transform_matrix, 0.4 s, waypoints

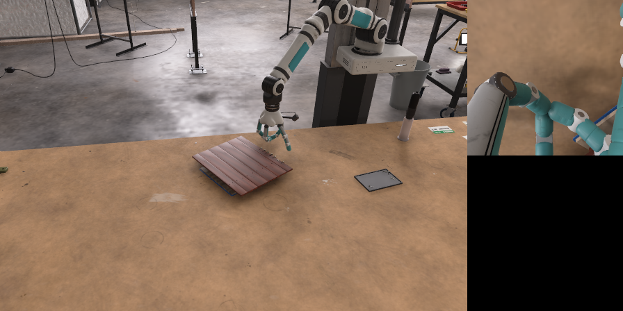R 418 -550 27, 0 2 -100, 26 -97 -2, 2, tips 0 -5 131, 100 -32 139, 7 8 132, -7 8 132, -101 -33 138. Base. Camera 1743 -894 864, -82 11 -56, 14 99 0
matrix: 0.966 0.257 -0.001 0.418 0.257 -0.966 0.022 -0.550 0.005 -0.021 -1.000 0.027; gripper: 0.002; thumb: 0.000 -0.005 0.131; index: 0.100 -0.032 0.139; middle: 0.007 0.008 0.132; ring: -0.007 0.008 0.132; little: -0.101 -0.033 0.138
base: 0.000 0.000 0.000

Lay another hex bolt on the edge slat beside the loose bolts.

matrix: 0.966 0.257 -0.001 0.419 0.257 -0.966 0.023 -0.550 0.004 -0.022 -1.000 0.031; gripper: 0.000; thumb: 0.000 -0.004 0.130; index: 0.099 -0.032 0.139; middle: 0.005 0.008 0.131; ring: -0.006 0.007 0.131; little: -0.099 -0.033 0.140
